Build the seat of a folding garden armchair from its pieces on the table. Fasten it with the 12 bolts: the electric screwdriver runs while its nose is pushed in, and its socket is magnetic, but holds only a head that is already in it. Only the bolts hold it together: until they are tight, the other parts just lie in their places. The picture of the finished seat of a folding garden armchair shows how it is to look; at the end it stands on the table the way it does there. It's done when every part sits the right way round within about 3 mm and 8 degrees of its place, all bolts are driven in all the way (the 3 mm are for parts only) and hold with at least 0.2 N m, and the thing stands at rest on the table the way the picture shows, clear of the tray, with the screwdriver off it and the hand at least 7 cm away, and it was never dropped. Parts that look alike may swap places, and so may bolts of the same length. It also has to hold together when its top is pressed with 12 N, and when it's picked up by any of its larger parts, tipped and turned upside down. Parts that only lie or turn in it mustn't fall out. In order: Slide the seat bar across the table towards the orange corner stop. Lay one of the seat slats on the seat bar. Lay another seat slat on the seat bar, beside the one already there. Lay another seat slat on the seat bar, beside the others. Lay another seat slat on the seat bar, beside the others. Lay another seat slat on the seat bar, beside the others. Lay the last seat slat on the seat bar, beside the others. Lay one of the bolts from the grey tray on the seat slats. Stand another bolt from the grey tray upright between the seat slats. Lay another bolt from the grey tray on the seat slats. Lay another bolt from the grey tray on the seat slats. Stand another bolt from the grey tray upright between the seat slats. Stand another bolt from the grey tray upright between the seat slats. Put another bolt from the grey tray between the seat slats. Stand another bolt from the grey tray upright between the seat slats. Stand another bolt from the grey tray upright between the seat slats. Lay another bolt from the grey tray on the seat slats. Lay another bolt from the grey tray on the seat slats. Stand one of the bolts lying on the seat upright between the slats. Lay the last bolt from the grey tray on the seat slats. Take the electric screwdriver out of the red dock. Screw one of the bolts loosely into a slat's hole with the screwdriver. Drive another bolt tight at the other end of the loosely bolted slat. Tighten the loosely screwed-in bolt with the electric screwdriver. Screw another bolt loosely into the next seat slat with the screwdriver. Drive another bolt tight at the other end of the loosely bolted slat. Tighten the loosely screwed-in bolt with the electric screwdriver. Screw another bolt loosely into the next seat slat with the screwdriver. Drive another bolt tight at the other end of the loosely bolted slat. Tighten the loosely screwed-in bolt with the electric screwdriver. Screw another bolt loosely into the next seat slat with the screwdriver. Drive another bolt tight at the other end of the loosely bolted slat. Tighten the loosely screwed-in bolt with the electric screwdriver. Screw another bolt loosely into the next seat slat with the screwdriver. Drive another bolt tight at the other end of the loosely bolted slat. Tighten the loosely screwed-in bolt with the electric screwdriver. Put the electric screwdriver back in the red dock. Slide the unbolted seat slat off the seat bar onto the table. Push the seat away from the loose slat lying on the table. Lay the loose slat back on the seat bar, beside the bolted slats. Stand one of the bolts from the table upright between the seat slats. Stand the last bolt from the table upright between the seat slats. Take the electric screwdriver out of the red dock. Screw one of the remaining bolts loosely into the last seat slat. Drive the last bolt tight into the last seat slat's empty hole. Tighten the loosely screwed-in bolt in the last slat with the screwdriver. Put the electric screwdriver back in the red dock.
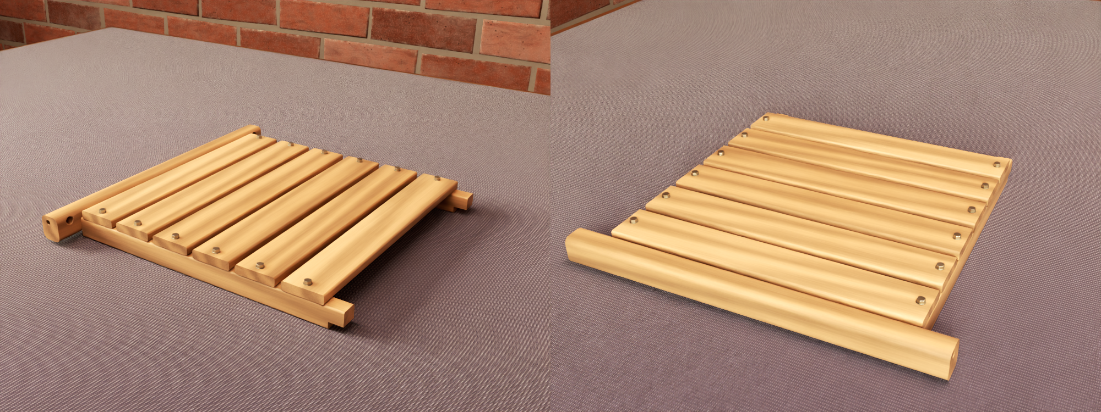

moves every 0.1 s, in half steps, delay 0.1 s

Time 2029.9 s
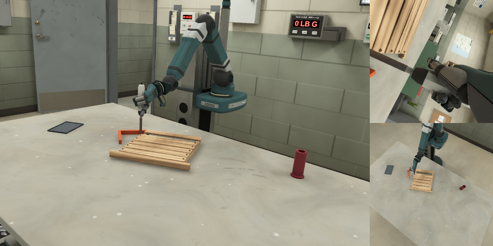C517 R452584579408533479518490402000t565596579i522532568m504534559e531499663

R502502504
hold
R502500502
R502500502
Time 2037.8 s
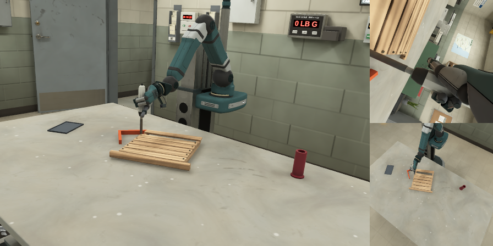C517 R452585580408533479518490402000t565596579i522532568m504534559e530500663

hold
hold
hold
hold
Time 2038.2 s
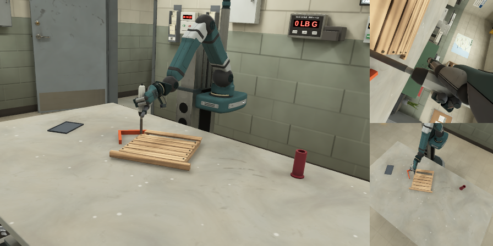C517 R452585580408533479518490402000t565596579i522532568m504534559e530500663

hold
hold
hold
hold
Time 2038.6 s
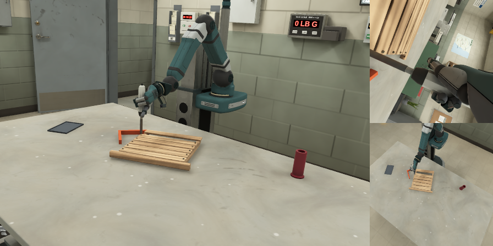C517 R452585580408533479518490402000t565596579i522532568m504534559e530500663

hold
hold
hold
hold
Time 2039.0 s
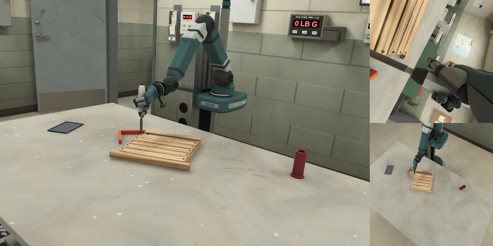C517 R452585580408533479518490402000t565596579i522532568m504534559e530500663

hold
hold
hold
hold
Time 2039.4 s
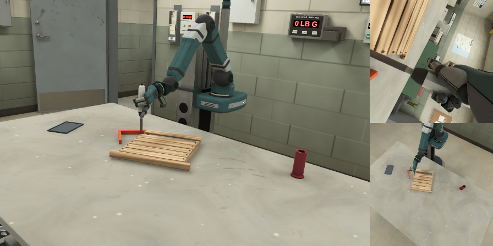C517 R452585580408533479518490402000t565596579i522532568m504534559e530500663

hold
hold
hold
hold
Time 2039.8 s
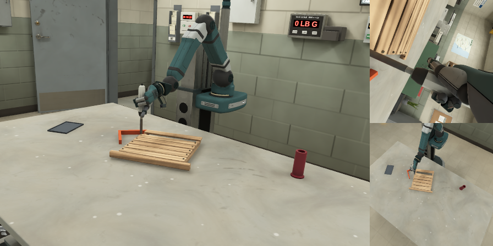C517 R452585580408533479518490402000t565596579i522532568m504534559e530500663

hold
hold
hold
hold
